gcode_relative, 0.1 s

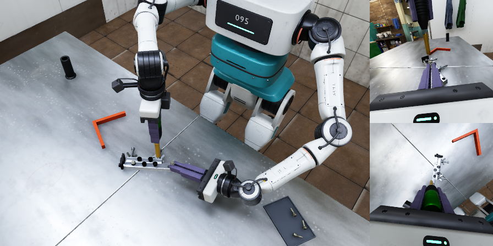R 578 -12 985, 0 0 -100, -85 -53 0, 36. L 566 46 840, 13 -97 -21, -99 -14 1, 5. Base. Camera 1000 405 1723, -52 -38 -76, -60 80 1

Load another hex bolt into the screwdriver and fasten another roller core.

T1 G91 G1 X0.0 Y0.0 Z0.0 A0.0 B0.0 C0.0 S0.0
T2 G91 G1 X2.7 Y-10.5 Z-0.4 A-0.3 B-0.1 C0.6 S0.0
